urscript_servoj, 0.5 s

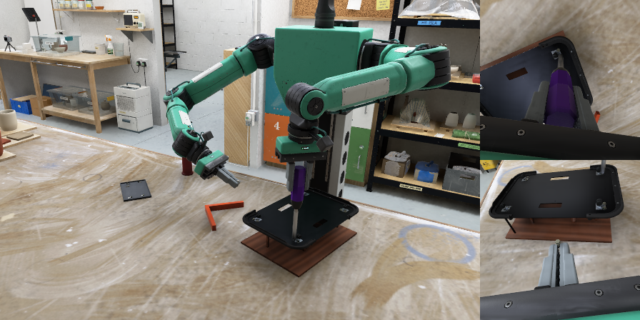R joints 54 39 -71 87 -59 47 -72, 609 -55 126, 0 89 -45, 100 0 0, 2. L joints 97 27 -105 65 -77 82 79, 737 201 238, -3 -3 -100, 67 -74 1, 29. Torso joints 658. Base. Camera 1539 510 650, -80 -47 -38, -51 86 1
servoj([0.9345, 0.6803, -1.2312, 1.5269, -1.0292, 0.8286, -1.2557]) # right
rq_move(251) # right
servoj([1.6921, 0.4667, -1.8325, 1.1383, -1.3394, 1.4302, 1.3742]) # left
rq_move(189) # left
set_torso([0.658])
set_base([0.000, 0.000, 0.0000])

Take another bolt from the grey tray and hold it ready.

servoj([0.9349, 0.6793, -1.2312, 1.5252, -1.0289, 0.8294, -1.2558]) # right
rq_move(246) # right
servoj([1.6842, 0.4642, -1.8343, 1.1336, -1.3414, 1.4248, 1.3717]) # left
rq_move(255) # left
